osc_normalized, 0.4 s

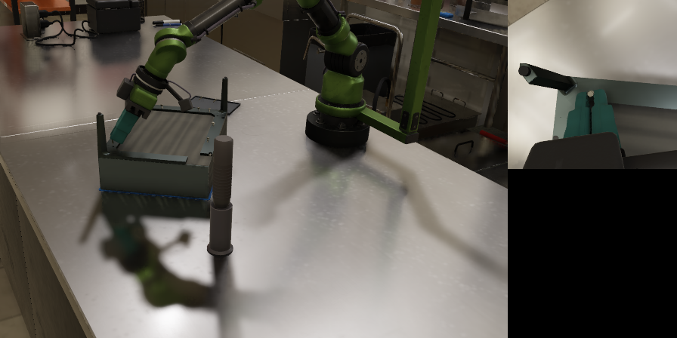R 607 7 111, 47 -18 -87, -36 -93 0, 6. Camera 977 1098 604, -49 -75 -44, -85 52 5

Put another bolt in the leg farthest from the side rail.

[-0.001, 0.005, -0.038, 0.000, 0.000, 0.000, 1.00]
